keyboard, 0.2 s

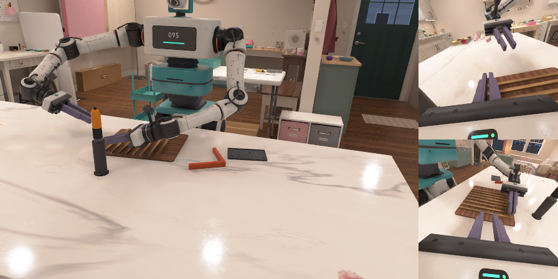R -459 398 1193, 90 44 -5, -6 0 -100, 25. L -367 446 1083, -94 28 19, 20 1 98, 6. Base. Camera 495, 1 37 93, 100 -4 0

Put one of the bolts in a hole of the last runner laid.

L> f6 s1 x6
